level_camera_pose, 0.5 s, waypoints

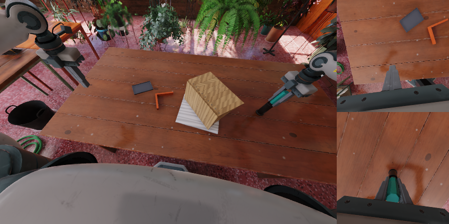R 609 520 393, 0 100 0, 12 0 -99, 28. L -395 383 396, 0 100 1, 99 0 -11, 0. Base. Camera 639, 0 85 53, 100 0 0
R652630348500600500512500401028 L401596349500600501599500489000 B500500500

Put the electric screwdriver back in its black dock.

R653630348500600500512500401043
